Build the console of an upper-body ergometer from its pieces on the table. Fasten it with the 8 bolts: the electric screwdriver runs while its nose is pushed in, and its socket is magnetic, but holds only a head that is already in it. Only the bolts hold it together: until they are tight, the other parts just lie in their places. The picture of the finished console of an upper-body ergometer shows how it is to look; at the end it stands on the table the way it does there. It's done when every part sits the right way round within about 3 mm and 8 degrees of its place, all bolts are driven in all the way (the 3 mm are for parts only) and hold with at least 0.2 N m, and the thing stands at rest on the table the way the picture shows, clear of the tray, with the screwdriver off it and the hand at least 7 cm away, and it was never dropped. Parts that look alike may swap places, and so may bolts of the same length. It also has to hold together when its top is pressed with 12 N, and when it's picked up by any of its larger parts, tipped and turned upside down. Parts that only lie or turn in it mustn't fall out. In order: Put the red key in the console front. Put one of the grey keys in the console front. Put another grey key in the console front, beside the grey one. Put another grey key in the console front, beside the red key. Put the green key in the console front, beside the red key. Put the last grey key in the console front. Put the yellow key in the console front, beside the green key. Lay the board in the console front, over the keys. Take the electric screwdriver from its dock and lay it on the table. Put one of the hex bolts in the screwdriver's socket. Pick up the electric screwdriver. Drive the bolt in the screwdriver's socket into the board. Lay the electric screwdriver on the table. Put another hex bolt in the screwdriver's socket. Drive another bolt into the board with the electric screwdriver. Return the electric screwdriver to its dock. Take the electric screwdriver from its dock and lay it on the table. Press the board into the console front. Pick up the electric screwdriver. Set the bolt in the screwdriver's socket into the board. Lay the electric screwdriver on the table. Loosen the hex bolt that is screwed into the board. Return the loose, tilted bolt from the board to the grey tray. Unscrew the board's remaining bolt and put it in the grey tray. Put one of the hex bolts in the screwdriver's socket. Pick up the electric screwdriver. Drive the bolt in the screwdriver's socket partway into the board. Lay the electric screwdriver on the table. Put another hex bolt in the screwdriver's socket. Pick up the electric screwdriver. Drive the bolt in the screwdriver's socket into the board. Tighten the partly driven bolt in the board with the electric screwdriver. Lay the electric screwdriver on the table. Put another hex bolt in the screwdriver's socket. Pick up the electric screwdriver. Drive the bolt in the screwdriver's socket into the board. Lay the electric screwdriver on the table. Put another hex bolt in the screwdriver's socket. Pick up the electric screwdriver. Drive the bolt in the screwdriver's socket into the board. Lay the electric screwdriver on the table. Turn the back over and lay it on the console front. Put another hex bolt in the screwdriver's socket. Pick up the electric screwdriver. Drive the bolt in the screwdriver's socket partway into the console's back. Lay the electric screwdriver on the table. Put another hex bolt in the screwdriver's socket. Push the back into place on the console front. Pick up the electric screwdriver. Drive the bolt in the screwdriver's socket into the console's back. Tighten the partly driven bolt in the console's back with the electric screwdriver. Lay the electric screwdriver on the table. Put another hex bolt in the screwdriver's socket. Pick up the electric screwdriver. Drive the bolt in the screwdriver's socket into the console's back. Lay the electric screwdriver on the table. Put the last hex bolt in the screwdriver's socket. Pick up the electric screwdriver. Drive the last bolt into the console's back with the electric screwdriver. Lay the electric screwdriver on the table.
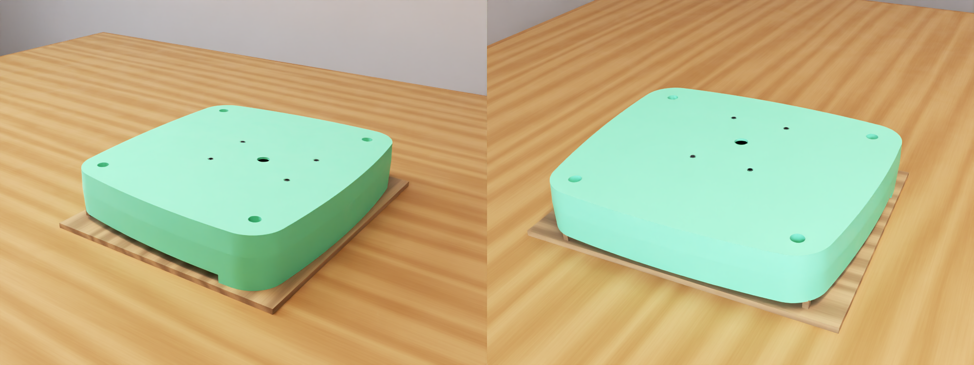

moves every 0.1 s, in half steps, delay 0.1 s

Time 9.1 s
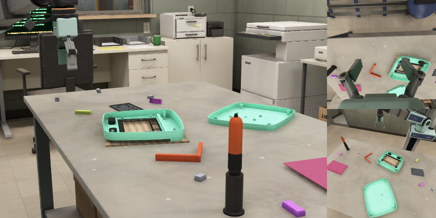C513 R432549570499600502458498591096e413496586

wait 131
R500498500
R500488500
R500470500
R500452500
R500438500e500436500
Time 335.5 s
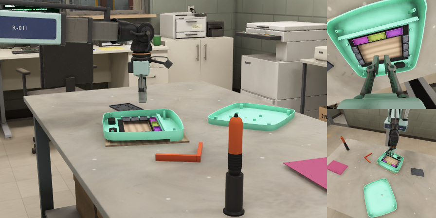C513 R480589656501600498501498400014e458528643

R496492506500476500500
hold
hold
hold
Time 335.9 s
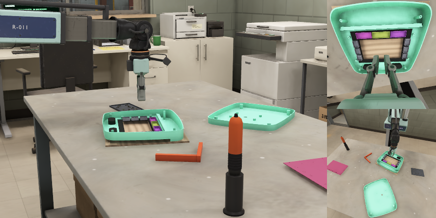C513 R479588658502600499515498401014e457527644

hold
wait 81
B500494500
B499482500
B499468500
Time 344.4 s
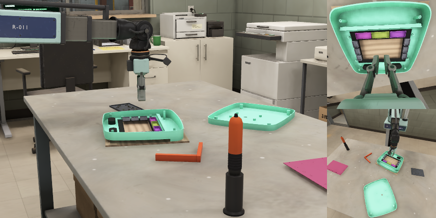C513 R479588657502600499515498401014e457527643

B500456501
B500447501
B499441501
B499438500
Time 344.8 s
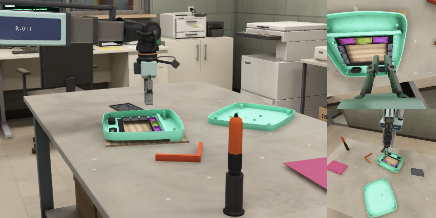C513 R487588638502600499516498401014e464527627

B499439501
B499442501
B500449501
B500458500
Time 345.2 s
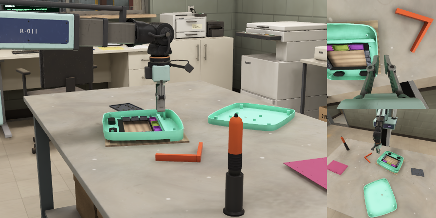C513 R497588614501600499516499401014e474527603

B499470500
B499484500
hold
hold
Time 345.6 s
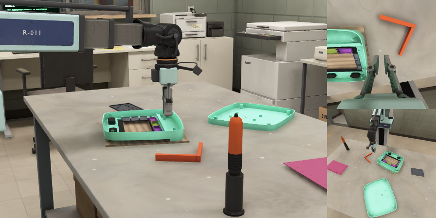C513 R502588604501600499516499401014e480527590

hold
hold
hold
hold
hold
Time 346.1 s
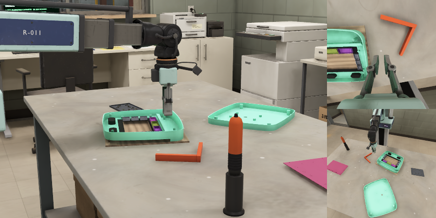C513 R501588605501600499516499401014e480527591

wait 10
R504500499500504500500
R511502496500512500500
R523504489500526500500
R541504480500544500500
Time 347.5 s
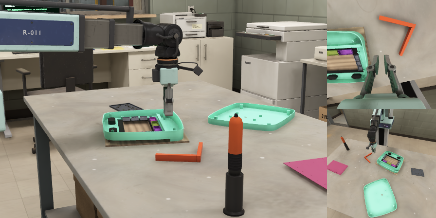C513 R502588604501600499512499401014e480527590

R556506472500558500500
R563506469502566499500
R564508466501570497500
R566508466499572498500
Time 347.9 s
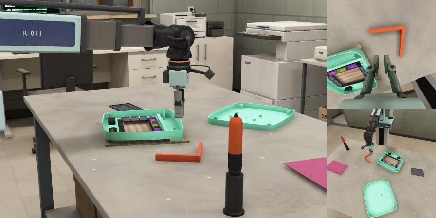C513 R511589600501600499483499401014e488527587

R566508466499572498500
R567508467500570500500
R567508467502570499500
R567506467500572500500
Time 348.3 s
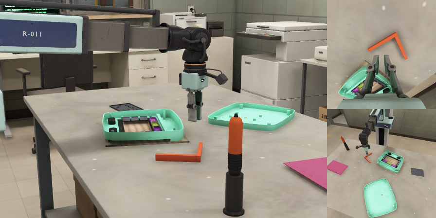C513 R524590593500600498439499421014e499529583

R569506467499572498500
R567508467499572498500
R567508467499572498500
R567508467499572498500
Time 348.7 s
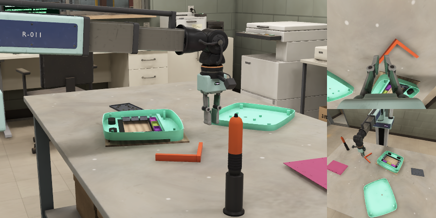C513 R536591587499600498411499454014e510530579

R569508467499572498500
R567508467501570497500
R567508467502570499500
R564508466502572499500
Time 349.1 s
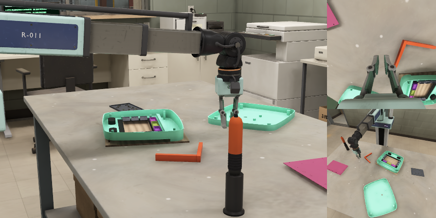C513 R547593581499600499400499495014e521531575

R564508466500572500500
R564508466499572498500
R564508466499572498500
R564506466499572498500
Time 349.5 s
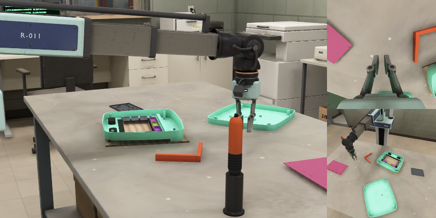C513 R558594575498600500407499537014e532532570

R565506464500572500500
R564506466500570500500
R564508466499570498500
R564508466499572498500
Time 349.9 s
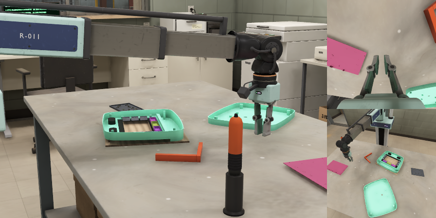C513 R569595569498600500431498573014e543533565

R565508468501572497500
R567508467501572497500
R567508469502572499500
R566508472500572500500
